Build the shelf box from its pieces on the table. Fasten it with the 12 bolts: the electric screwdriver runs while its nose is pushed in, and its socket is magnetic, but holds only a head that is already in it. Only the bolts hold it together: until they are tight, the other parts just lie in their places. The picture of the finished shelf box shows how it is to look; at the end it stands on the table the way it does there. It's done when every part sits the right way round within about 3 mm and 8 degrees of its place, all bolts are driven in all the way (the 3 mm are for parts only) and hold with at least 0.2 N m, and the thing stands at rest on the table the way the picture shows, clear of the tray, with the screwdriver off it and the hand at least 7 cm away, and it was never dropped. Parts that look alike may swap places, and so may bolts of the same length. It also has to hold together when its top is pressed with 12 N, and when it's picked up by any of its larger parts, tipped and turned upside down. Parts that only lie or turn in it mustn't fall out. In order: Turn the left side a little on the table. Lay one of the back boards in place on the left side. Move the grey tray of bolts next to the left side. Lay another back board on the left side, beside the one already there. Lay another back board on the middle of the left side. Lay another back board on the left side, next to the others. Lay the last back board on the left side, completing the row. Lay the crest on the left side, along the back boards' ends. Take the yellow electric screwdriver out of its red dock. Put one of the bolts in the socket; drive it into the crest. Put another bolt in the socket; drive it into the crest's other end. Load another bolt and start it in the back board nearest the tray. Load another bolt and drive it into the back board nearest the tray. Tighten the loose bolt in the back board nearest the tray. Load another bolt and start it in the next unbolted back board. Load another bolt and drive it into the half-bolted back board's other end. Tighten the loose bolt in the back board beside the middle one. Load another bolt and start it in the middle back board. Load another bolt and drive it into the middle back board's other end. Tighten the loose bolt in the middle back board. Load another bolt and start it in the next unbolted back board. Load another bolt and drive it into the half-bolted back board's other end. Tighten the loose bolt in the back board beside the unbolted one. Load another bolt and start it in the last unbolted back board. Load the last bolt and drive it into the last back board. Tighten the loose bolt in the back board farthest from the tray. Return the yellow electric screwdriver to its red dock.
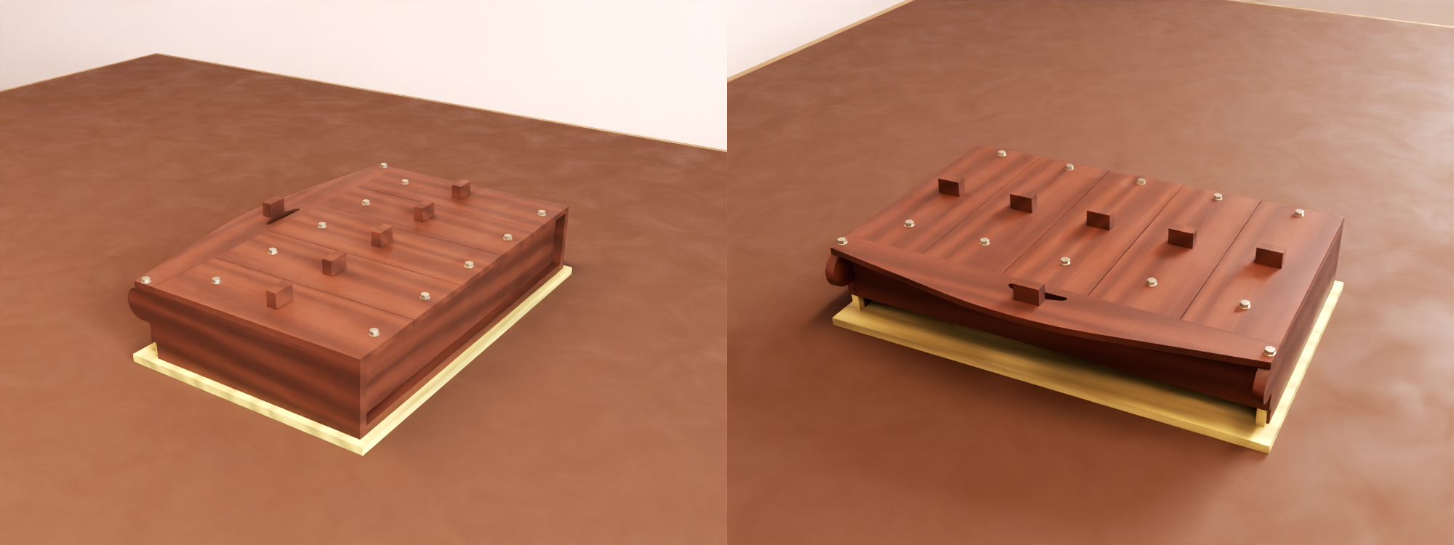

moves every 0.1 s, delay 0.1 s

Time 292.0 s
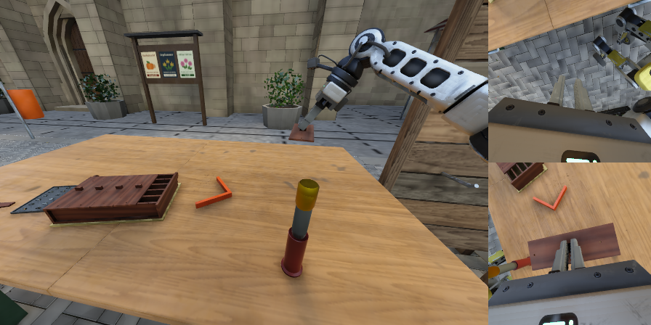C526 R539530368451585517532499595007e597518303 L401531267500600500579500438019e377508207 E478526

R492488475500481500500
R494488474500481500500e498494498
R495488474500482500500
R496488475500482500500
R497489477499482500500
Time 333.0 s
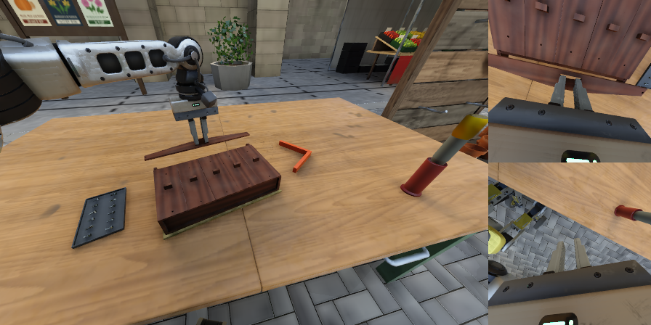C538 R581526290500600500561500579019e620504240 L466564357501600500411500455017e417512305 E507538

L499507507
hold
hold
hold
hold
hold
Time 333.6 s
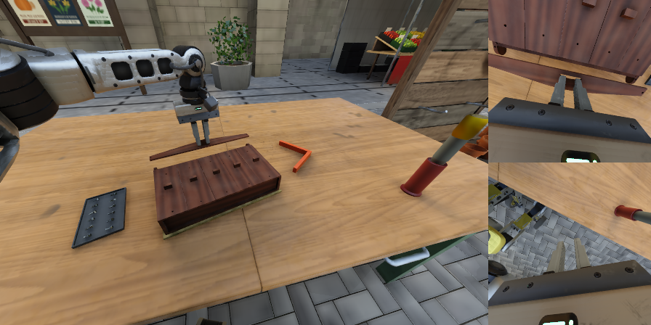C538 R581526290500600499561500579019e620504240 L466568361500600500411500455017e419514306 E507538

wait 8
L501501499499500500500
L504505494
L505509492
L503511494
L501511497
L501509499
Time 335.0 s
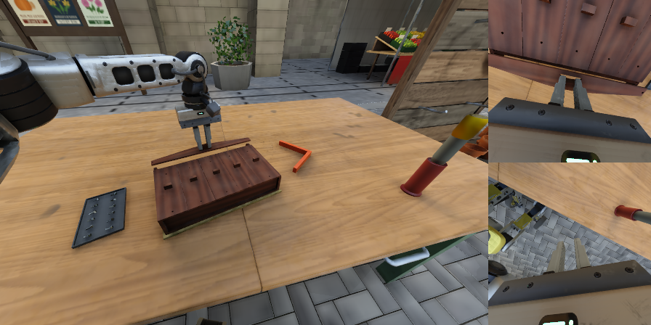C538 R581526290500600499561500579019e620504240 L467571359500600499411500455017e418515306 E507538

L500506500
L500504500
L500503500
L501502500
L501502499
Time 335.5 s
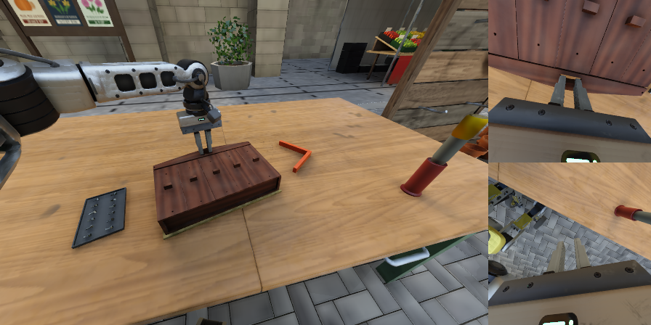C538 R581526290500600499561500579019e620504240 L468574358501600499411500455017e417517306 E507538

hold
L501502498
hold
L500502499
L500502500499500500500
